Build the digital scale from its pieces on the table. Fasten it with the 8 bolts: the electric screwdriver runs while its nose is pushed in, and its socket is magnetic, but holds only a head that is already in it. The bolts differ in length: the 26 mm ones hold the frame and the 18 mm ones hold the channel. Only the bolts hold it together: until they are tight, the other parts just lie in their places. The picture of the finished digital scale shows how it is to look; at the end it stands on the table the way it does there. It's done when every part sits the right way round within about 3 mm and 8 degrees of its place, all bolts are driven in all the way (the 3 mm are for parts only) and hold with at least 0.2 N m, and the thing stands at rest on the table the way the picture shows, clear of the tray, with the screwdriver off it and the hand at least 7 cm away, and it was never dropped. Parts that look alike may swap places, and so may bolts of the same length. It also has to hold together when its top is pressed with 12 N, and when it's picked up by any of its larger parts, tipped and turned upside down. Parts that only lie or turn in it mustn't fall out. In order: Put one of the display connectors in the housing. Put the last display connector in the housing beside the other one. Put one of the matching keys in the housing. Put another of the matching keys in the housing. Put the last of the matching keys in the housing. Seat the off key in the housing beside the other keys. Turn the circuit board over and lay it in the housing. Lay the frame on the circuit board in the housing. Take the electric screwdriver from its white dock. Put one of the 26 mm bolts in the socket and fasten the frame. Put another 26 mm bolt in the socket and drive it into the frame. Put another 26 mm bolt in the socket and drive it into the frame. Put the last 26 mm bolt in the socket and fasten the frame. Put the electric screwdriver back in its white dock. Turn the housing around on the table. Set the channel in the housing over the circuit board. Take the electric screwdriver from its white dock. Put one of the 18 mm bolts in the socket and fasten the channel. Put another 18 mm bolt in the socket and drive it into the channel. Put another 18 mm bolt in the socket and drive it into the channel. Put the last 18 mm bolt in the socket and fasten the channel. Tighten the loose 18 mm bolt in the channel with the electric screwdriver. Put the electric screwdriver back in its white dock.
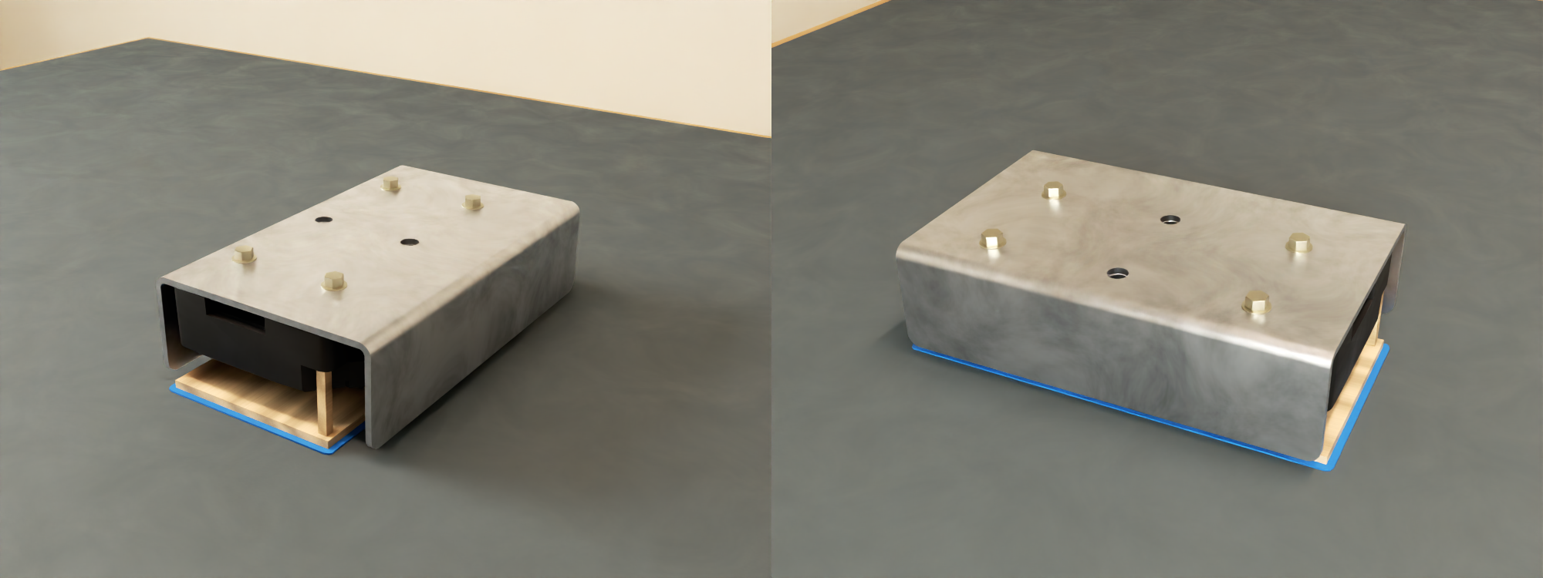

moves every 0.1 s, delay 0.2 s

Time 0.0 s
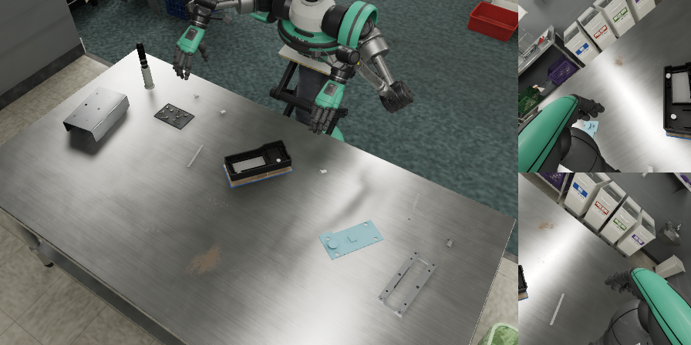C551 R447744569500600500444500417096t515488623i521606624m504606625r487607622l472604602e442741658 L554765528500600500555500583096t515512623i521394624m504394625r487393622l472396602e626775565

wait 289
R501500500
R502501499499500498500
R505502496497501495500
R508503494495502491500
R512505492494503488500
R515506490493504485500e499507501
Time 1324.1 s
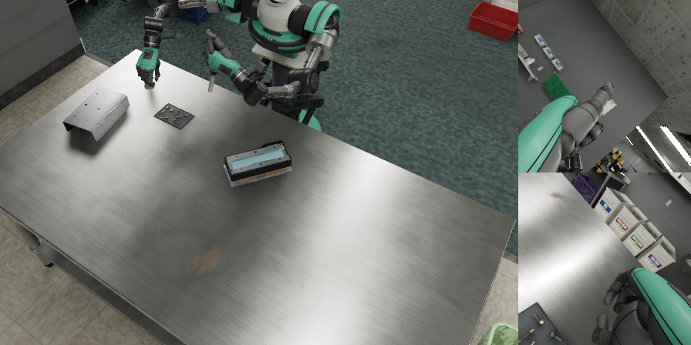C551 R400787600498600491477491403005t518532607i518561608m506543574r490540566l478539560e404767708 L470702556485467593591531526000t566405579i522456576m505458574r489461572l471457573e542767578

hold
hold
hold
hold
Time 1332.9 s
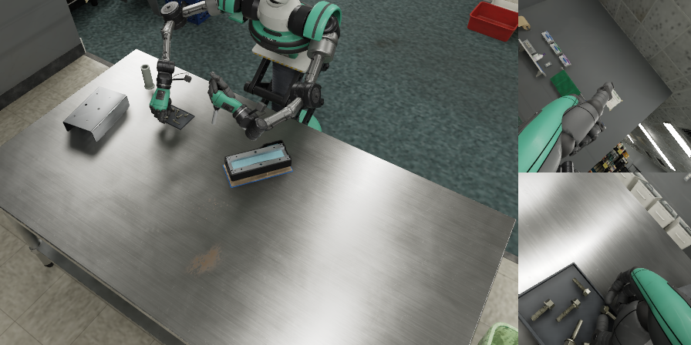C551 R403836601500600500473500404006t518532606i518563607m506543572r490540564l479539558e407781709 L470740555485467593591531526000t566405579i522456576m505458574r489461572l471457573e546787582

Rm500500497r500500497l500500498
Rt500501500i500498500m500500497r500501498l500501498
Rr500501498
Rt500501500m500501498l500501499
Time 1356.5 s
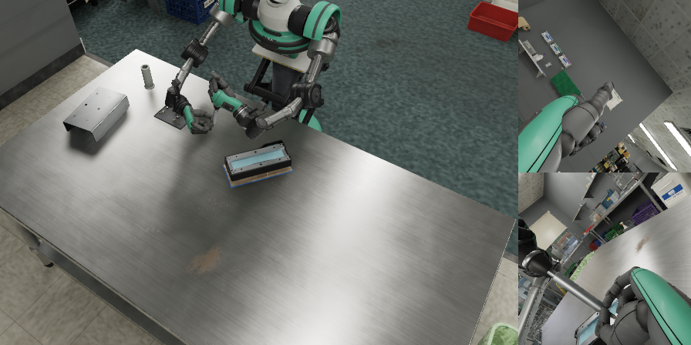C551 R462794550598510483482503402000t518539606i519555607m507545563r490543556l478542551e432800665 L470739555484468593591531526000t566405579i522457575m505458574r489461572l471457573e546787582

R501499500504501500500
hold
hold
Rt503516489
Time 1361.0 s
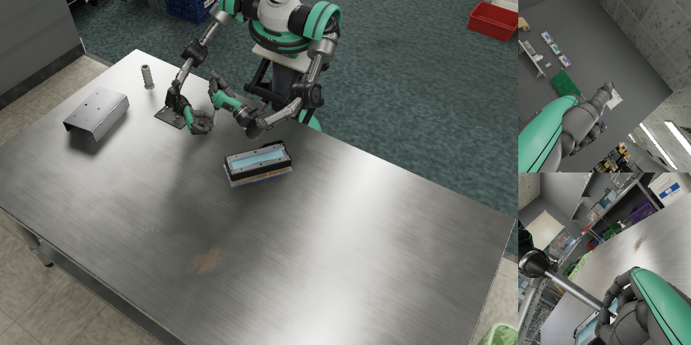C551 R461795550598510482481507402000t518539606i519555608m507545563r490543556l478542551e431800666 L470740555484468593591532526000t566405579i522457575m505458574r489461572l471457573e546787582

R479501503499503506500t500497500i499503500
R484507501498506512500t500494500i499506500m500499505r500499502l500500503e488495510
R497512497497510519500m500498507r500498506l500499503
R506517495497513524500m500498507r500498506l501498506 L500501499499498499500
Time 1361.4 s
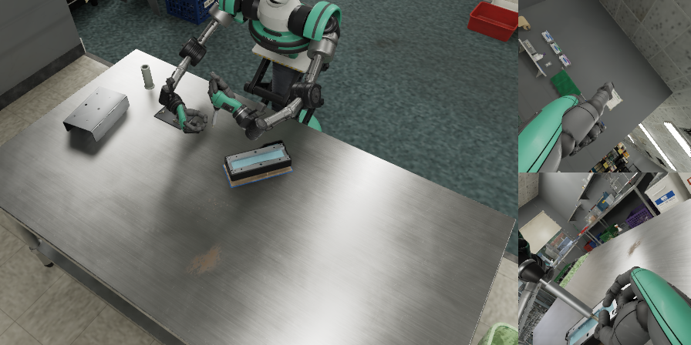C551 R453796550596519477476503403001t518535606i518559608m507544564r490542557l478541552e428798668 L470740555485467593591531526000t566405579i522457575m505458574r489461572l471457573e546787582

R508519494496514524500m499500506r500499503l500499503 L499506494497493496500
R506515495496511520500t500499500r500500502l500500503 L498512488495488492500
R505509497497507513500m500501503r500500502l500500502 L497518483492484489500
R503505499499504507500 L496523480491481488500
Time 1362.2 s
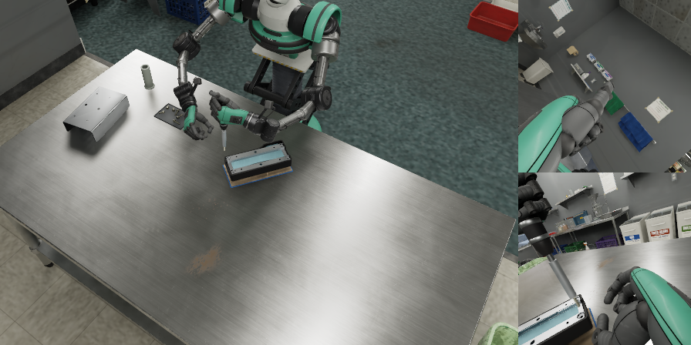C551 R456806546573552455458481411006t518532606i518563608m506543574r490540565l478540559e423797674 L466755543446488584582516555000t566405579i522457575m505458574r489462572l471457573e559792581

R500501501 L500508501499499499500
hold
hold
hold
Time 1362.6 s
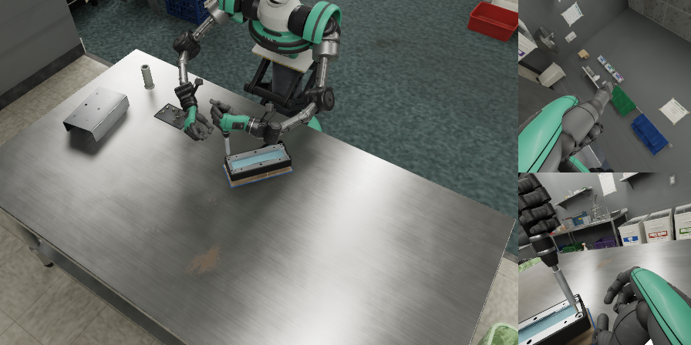C551 R456807546572553454457481412006t518532606i518563608m506543574r490540566l479539560e423797674 L466760543444490582581515557000t566405579i522457575m505458574r489461572l471457573e560794582

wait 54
L500499500
L502499496502500501500
L504500493504500503500
L506501491505500503500
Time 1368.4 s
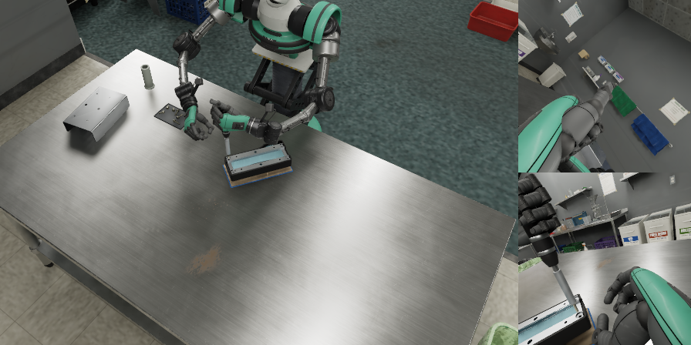C551 R456807546572552454457481412006t518532606i518563608m507543574r490540566l479539560e423797674 L466760542444489582581515557000t566405579i522457575m505458574r489461572l471457573e559793582

L506502491506500503500
L504502494504500503500
L502504497
L501503500500500500500
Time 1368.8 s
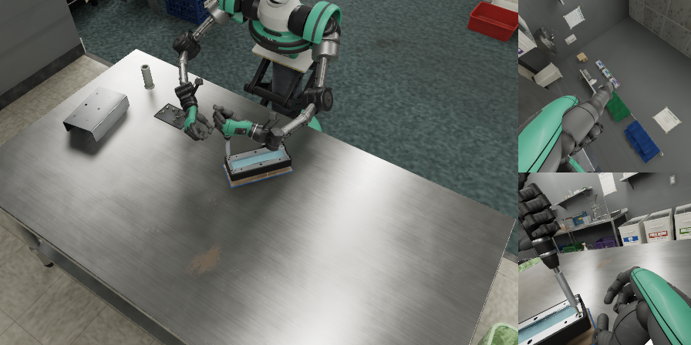C551 R456807546572553454457481412006t518532606i518563608m507543574r490540566l479539560e423797674 L468761538445479581580515558000t566405579i522457575m505458574r489462572l471457573e558794583

hold
L500501501
L500502500
L500502499
L501501498
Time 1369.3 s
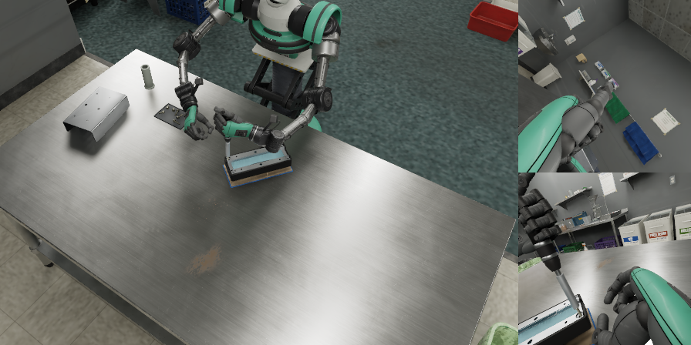C551 R456807547572553454457481412006t518532606i518563608m507543574r490540566l479539560e423797674 L469762538445479581580515558000t566405579i522457575m505458574r489461572l471457573e558794583

L501501498
L501502497
L501502498
L501502498
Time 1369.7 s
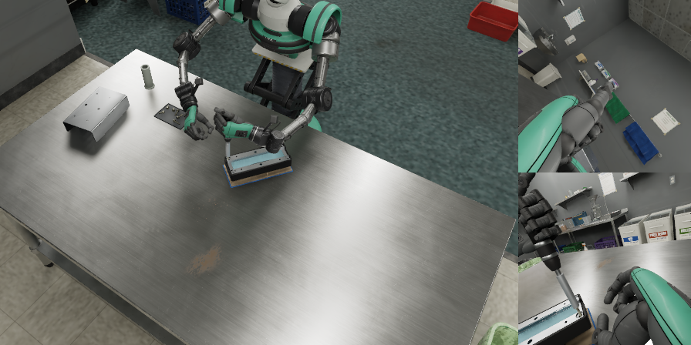C551 R456807547572552454457481412006t518532606i518563608m507543574r490540566l479539560e423797674 L469762537445479581580515558000t566405579i522457575m505458574r489461572l471457573e558794583

L501502499499500499500
L500502501498500499500
L498503504497500498500
L496504506496500497500
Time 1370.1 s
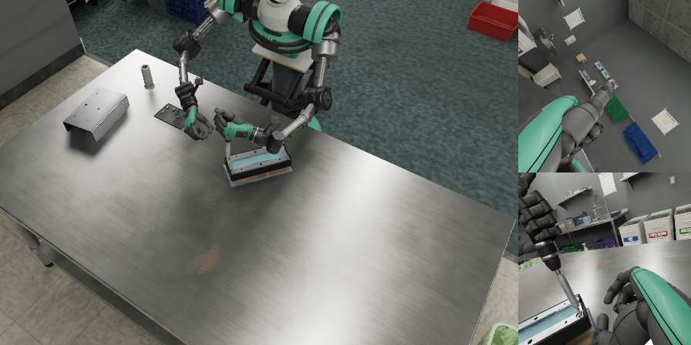C551 R456807547572552454457481412006t518532606i518563608m507543574r490540566l479539560e423797674 L469762537445479581580515558000t566405579i522457575m505458574r489461572l471457574e558794583

L495504508495500497500
L495505510494500497500e506502500
L495505511495500497500
L495505509496500498500
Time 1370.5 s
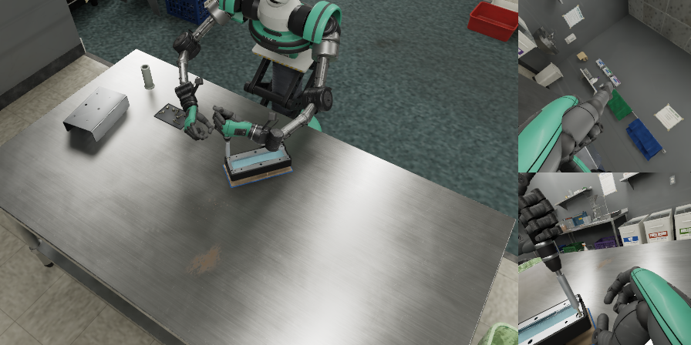C551 R456807547572552454457481412006t518532606i518563608m507543574r490540566l479539560e423797674 L467763540445485582581515557000t566405579i522457575m505458574r489461572l471457574e559794583

L497504505
L499503502
hold
hold
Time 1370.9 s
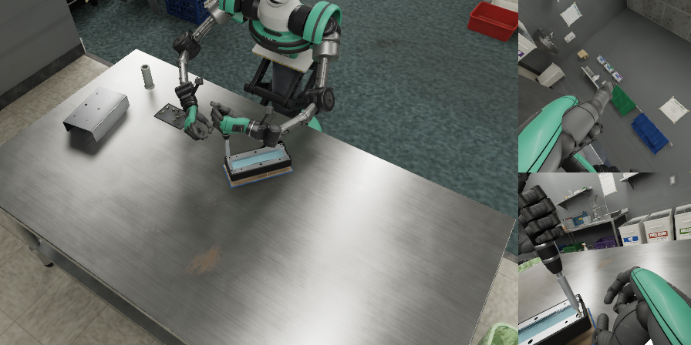C551 R456807547572552454457481412006t518532606i518563608m507543574r490540566l479539560e423797674 L466763544444491583581517556000t566405579i522457575m505458574r489462572l471457573e560795583

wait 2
L500502499
L500499499
L500497500
L499495501500500500500
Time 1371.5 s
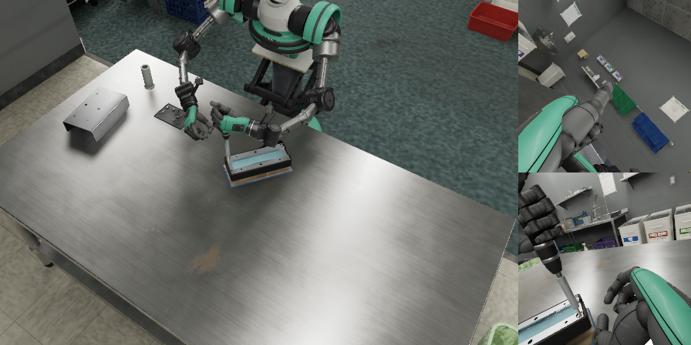C551 R456807547572552454457481412006t518532606i518563608m507543574r490540566l479539560e422797674 L466763544444491583581516556000t566405579i522457575m505458574r489462572l471457573e560795583

L500493502
hold
hold
hold
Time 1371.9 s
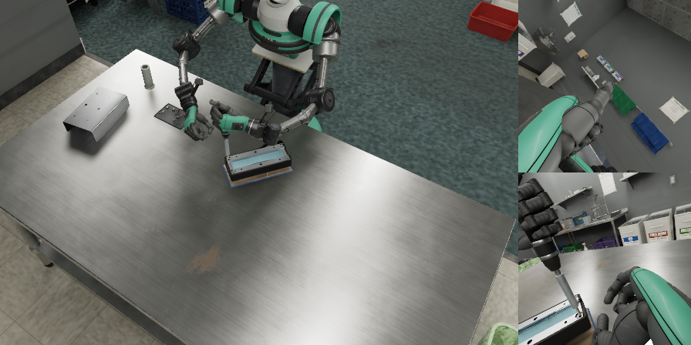C551 R456807546572552454457481412006t518532606i518563608m507543574r490540566l479539560e422797674 L465762544444491583581516556000t566405579i522457575m505458574r489462572l471457573e560795583

hold
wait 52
L501498498501500500500
L503497493503500502500
L506497490505500503500
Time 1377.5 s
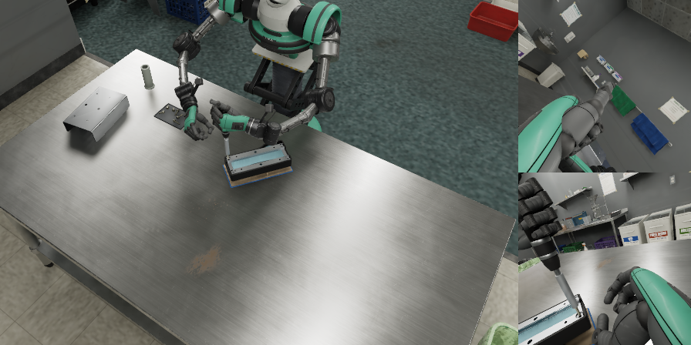C551 R456807546572553454457481412006t518532606i518563608m507543574r490540566l479539560e422797674 L466761544444490582581516557000t566405579i522457575m505458574r489462572l471457573e560795583

L507498489506500503500
L506499491505500502500
L504501494503500501500
L502502497501500501500
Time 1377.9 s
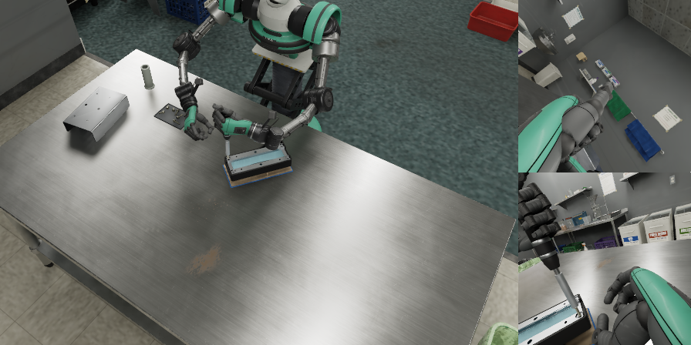C551 R456807546572553454457481412006t518532606i518563608m507543574r490540566l479539560e422797674 L468761539445480581580515558000t566405579i522457575m505458574r489462572l471457573e559794583

L501502499
L500501500
L500501500
L500501499
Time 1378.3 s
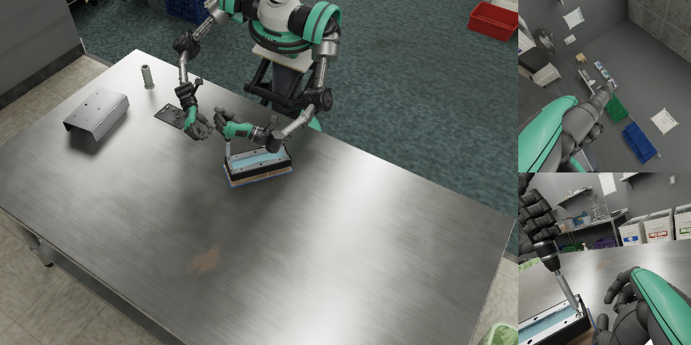C551 R456807546572553454457481412006t518532606i518563608m507543574r490540566l479539560e422797674 L469762538445479581580515558000t566405579i522457575m505458574r489462572l471457573e558794583

hold
L501502498
hold
L501502497
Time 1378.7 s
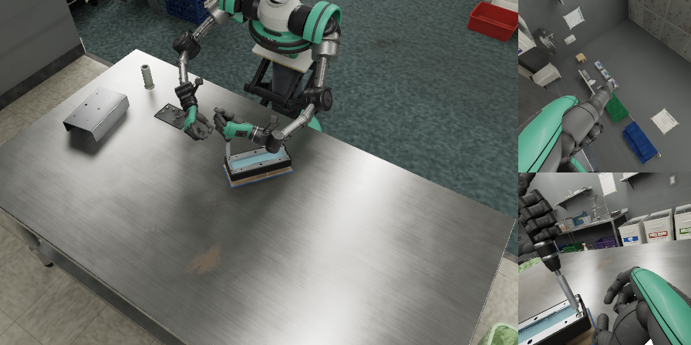C551 R456807547572552454457481412006t518532606i518563608m507543574r490540566l479539560e423797674 L469762538445479581580515558000t566405579i522457575m505458574r489462572l471457573e558794583

hold
hold
L501498501497500499500
L500499503496500499500
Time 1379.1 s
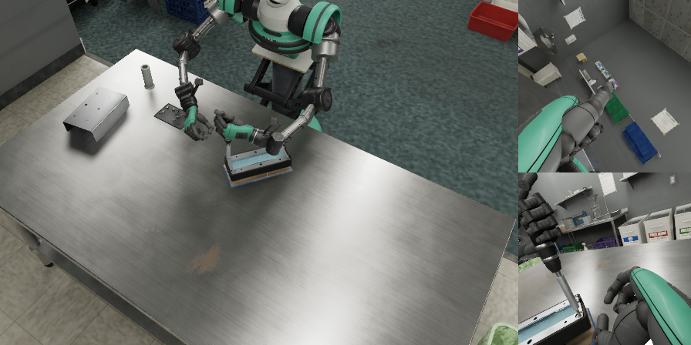C551 R456807546572552454457481412006t518532606i518563608m507543574r490540566l479539560e422797674 L469763537445478581580514558000t566405579i522457575m505458574r489462572l471457573e558794582

L498500506495500498500
L497501509494500498500
L496501511494500498500
L495502511494500497500
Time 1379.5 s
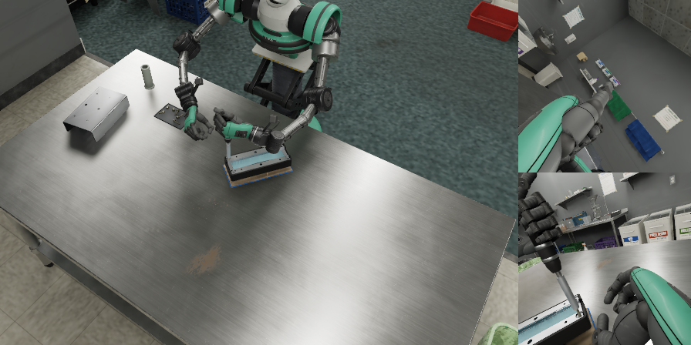C551 R456807546572552454457481412006t518532606i518563608m507543574r490540566l479539560e422797674 L468763539445483582580516557000t566405579i522457575m505458574r489462572l471457573e558794583

L495501511495500497500
L496500509496500498500
hold
hold
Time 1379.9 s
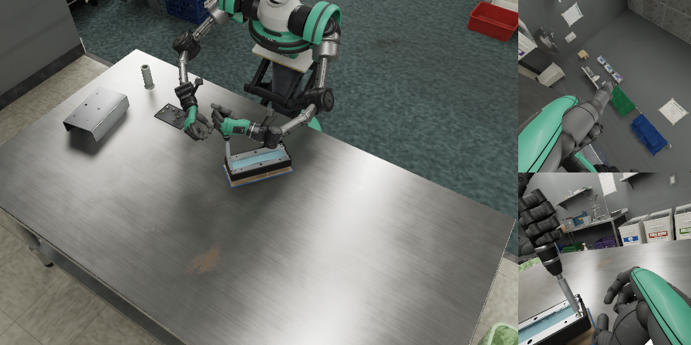C551 R456807546572552454457481412006t518532606i518563608m507543574r490540566l479539560e422797674 L466764543444490582581516557000t566405579i522457575m505458574r489462572l471457573e560796583

hold
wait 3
L501502501
L501505501
L500506500
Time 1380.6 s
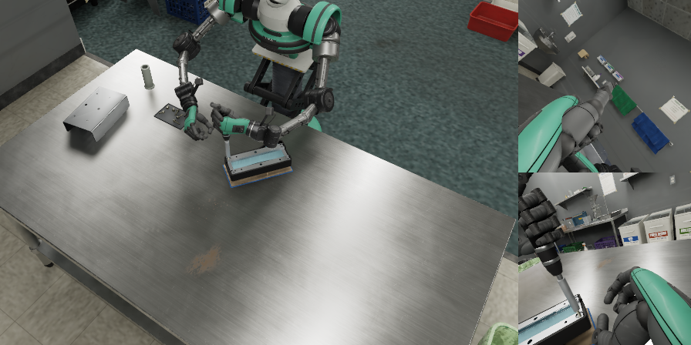C551 R456807546572552454457481412006t518532606i518563608m507543574r490540566l479539560e422797674 L466765544444491583581516556000t566405579i522457575m505458574r489462572l471457573e560796583

L500505500
L500505501
L500505501
L500504501
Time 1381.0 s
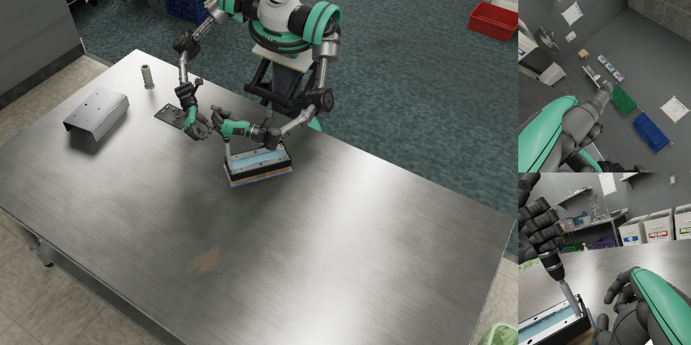C551 R456807546572553454457481412006t518532606i518563608m507543574r490540566l479539560e422797674 L466768543444490582581516557000t566405579i522457575m505458574r489462572l471457573e560797584

L500505500
L500505500
L500505500
L500505499
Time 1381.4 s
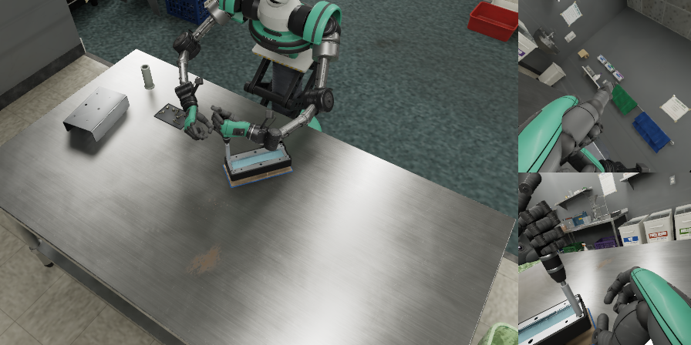C551 R456807547572552454457481412006t518532606i518563608m506543574r490540566l479539560e423797674 L466768544444491583581517556000t566405579i522457575m505458574r489462572l471457573e560797584

L500505499
L499505499
L499506499
hold
